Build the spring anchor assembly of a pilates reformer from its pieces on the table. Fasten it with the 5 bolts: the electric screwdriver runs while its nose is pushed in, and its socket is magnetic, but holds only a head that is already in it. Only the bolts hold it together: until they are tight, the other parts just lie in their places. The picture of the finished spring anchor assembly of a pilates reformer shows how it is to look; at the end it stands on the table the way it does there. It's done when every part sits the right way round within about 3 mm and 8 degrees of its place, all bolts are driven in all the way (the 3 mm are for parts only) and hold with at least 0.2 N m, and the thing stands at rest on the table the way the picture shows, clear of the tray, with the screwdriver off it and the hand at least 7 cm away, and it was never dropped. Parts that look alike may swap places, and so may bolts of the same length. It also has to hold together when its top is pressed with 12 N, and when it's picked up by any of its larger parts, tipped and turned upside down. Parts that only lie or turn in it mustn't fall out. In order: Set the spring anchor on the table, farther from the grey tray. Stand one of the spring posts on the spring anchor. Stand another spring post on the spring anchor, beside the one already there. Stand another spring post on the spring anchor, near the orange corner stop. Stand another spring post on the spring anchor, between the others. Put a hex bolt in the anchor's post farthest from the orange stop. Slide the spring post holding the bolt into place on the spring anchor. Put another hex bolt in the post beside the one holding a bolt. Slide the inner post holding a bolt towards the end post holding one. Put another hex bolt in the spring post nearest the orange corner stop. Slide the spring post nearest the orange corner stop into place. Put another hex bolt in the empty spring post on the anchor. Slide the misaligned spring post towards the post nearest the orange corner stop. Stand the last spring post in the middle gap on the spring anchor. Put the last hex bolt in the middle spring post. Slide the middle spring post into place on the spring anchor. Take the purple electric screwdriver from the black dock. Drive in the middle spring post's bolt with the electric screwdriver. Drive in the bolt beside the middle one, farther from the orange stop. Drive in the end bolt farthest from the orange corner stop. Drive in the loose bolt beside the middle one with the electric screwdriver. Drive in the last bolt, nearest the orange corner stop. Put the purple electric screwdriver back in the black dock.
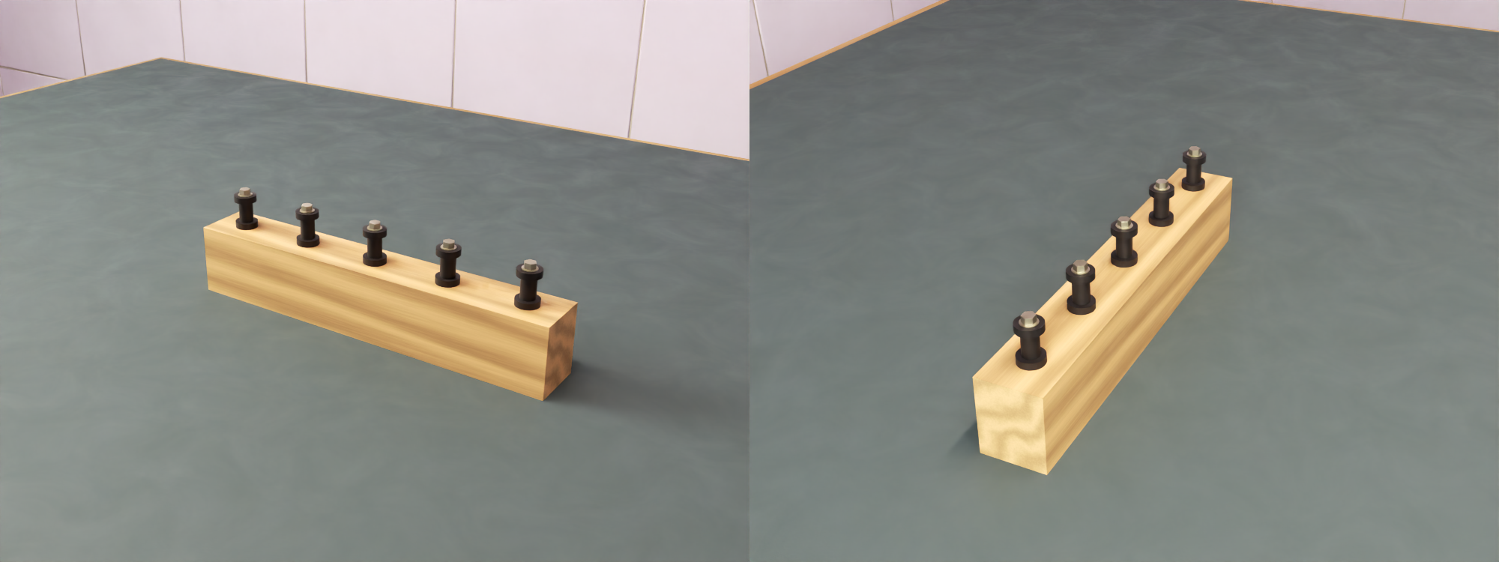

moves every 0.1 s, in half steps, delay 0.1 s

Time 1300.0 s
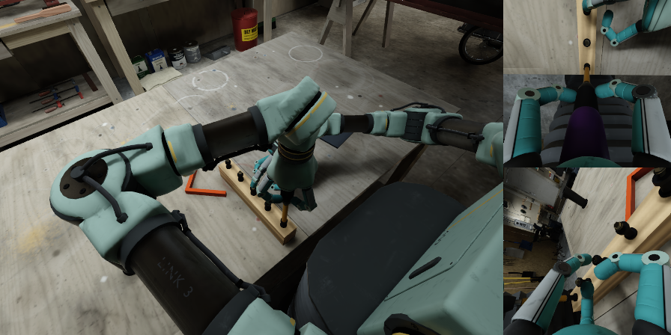C552 R494640344427537442529593524010t500500647i517510609m484510608e607618373 L513617318499600501537500593025t500521632i515484631m484491631e450565289

Li498511497m505498499
Li499512498
Lm504499499
Lt500498499i500513498m503500499
hold
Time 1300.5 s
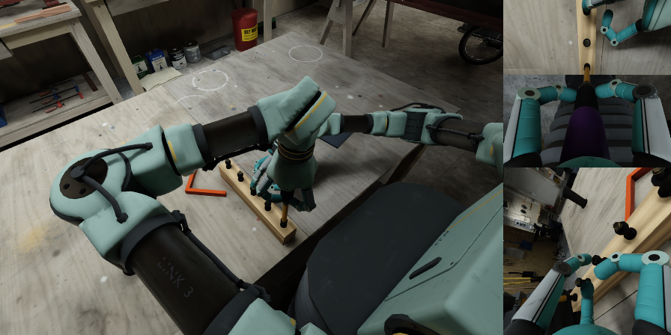C552 R494641344427537442529593523010t500500647i517510609m484510608e607618373 L513617318499600500538500593026t500522632i515484632m485489632e450565289

Li499512499m502500500
Li500512499
Lm501500500
Li498511497
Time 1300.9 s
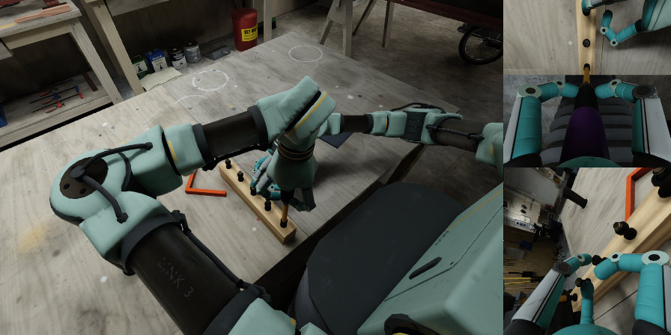C552 R494641344427537442529593523010t500500647i517510609m484510608e607618373 L513617319499600501538500592026t500521632i520491634m485488632e450565289

Li497508497m500501500
hold
Lm500501500
Lt500498499i494503497m500501500
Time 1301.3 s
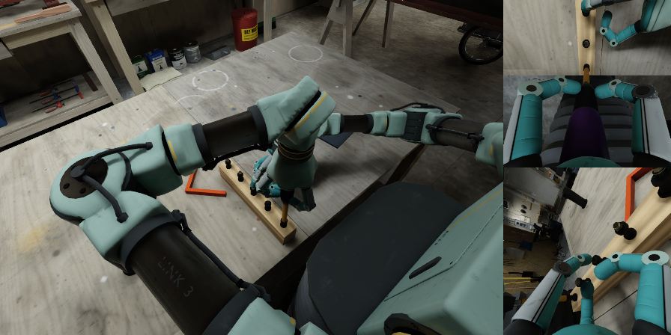C552 R494640345427537442529593524010t500500647i517510609m484510608e607618373 L513617319499600501538500592026t500521632i522495633m484488633e450565289

Li494502497
Li494501497m500501500
Li494500497m499502500
Li493500497
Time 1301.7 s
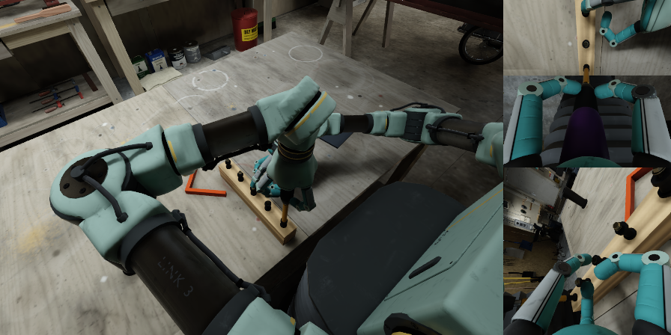C552 R494640345427537442529593523010t500500647i517510609m484510608e607618373 L513617319499600501538499592026t500520632i522494633m484488633e450565289

Li493499497
L498526494i493499497
L496514494t500499499i494500497
L496502494i494499497
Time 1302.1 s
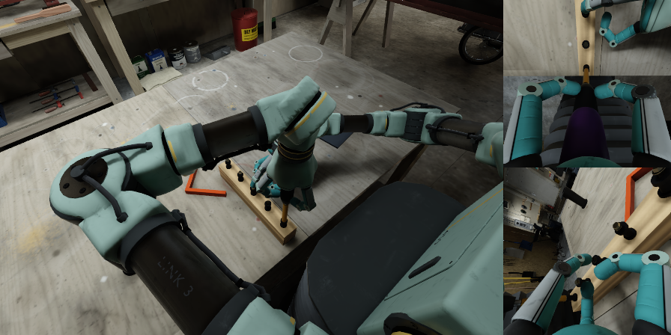C552 R494641345427537442529593523010t500500647i517510609m484510608e607618373 L512617319498600502538499592026t500520632i521493633m483488633e450565289

R500500498 L498492494i492498496m500502499
R502504498 L500488494t500496499i490500496m505504497
R502508498 L500488494t500493497i487503493m510507493
R504510500 Lt500490495i485506491m514508491
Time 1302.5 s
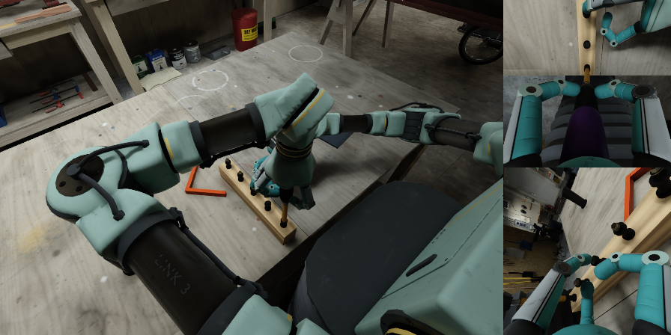C552 R494641345428537442529593523010t500500647i517510609m484510608e607618373 L512616319499600501538500592025t500520632i520492633m483490633e450563289

R502510500 L502494494
Li485506491
R502504498t500502499
hold
